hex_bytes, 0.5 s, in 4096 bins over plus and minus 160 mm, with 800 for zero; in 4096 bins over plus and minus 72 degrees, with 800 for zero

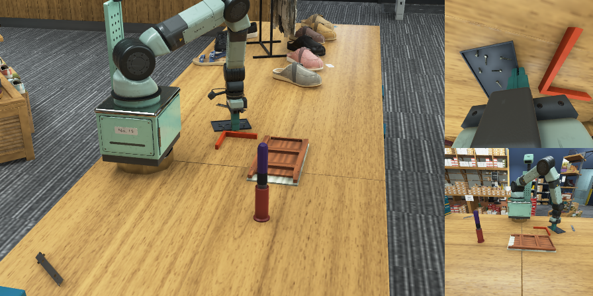R 39 886 2078, 1 100 0, 17 0 -99, 3. Camera 901, -1 43 90, 100 1 0

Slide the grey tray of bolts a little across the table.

75980C8017FC80184BCF5
